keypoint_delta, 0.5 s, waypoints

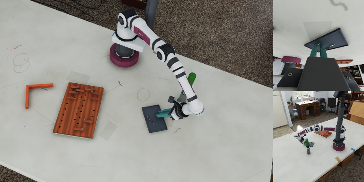R 252 1230 727, -52 80 30, -50 0 -87, 10. Camera 1255, 9 82 57, 99 -11 0

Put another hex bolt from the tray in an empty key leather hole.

R501509500
